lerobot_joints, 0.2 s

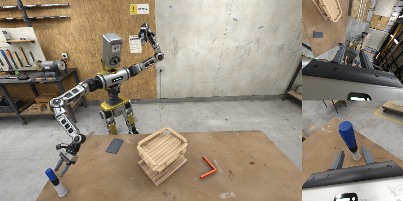R joints 80 74 -112 81 -146 70 -66, 422 -656 173, 14 -79 -60, -99 -17 0, 52. L joints 126 53 -30 99 -62 104 -61, 248 203 764, 58 -69 -43, 28 -33 90, 44. Torso joints 476. Base. Camera 1189 -606 944, -63 59 -51, 70 72 -4
{"right_j1.pos": 80.2, "right_j2.pos": 74.3, "right_j3.pos": -111.5, "right_j4.pos": 81.5, "right_j5.pos": -146.0, "right_j6.pos": 70.0, "right_j7.pos": -65.7, "right_grip.pos": 48, "left_j1.pos": 125.8, "left_j2.pos": 52.5, "left_j3.pos": -29.7, "left_j4.pos": 98.8, "left_j5.pos": -62.1, "left_j6.pos": 103.9, "left_j7.pos": -61.3, "left_grip.pos": 40, "t1.pos": 476.1, "forward.pos": 0.0, "left.pos": 0.0, "turn_left.pos": 0.0}

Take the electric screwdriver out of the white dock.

{"right_j1.pos": 77.7, "right_j2.pos": 72.2, "right_j3.pos": -111.8, "right_j4.pos": 74.5, "right_j5.pos": -145.2, "right_j6.pos": 64.6, "right_j7.pos": -66.2, "right_grip.pos": 48, "left_j1.pos": 125.8, "left_j2.pos": 52.6, "left_j3.pos": -29.7, "left_j4.pos": 98.8, "left_j5.pos": -62.1, "left_j6.pos": 103.9, "left_j7.pos": -61.3, "left_grip.pos": 40, "t1.pos": 476.1, "forward.pos": 0.0, "left.pos": 0.0, "turn_left.pos": 0.0}
